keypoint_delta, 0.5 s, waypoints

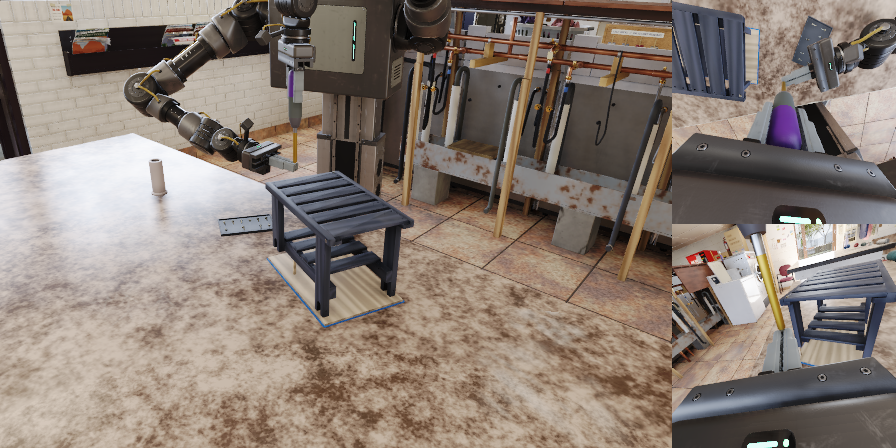R -98 440 1221, 86 9 -50, -50 1 -87, 2. L -90 259 1214, -2 100 0, -42 -1 91, 33. Base. Camera 624, 1 44 90, 100 -3 0

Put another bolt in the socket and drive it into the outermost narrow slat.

R500500500506499510494498489 L499500500517500471490500530 B500500500
